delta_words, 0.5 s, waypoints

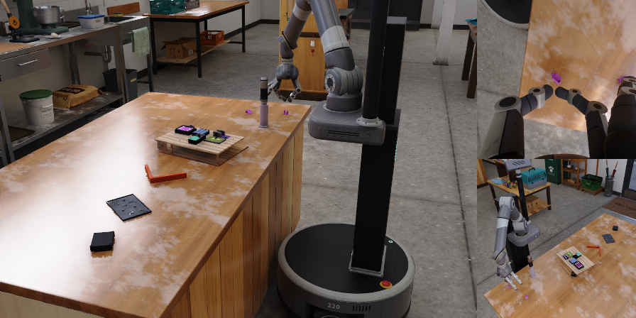R 227 672 2322, 0 100 0, -100 0 9, 3, tips 0 -18 171, 30 119 162, 0 8 170, -30 120 161. Base. Camera 751, -1 39 92, 100 2 0

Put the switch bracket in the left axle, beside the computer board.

R down 35 away 4 cw 34 open 35t500487505i500506494m500522508r500505496 B500500500
